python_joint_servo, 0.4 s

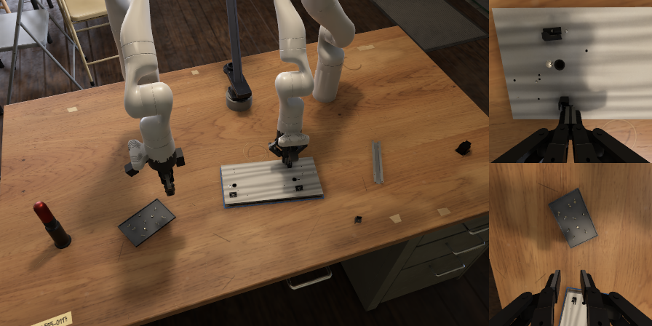R joints 3 18 6 112 -2 49 -86, 431 -341 172, 0 0 -100, -100 0 0, 30. L joints 66 38 32 115 -35 36 1, 348 52 48, 0 0 -100, -20 -98 0, 0. Camera 1155 -357 1109, -60 20 -77, 31 95 0
right.servo_j([0.045, 0.318, 0.096, 1.963, -0.037, 0.863, -1.504])
right.gripper.move(0.030)
left.servo_j([1.158, 0.671, 0.563, 2.016, -0.604, 0.624, 0.010])
left.gripper.move(0.000)

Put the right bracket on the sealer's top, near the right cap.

left.servo_j([1.159, 0.669, 0.563, 2.019, -0.604, 0.622, 0.010])
left.gripper.move(0.004)
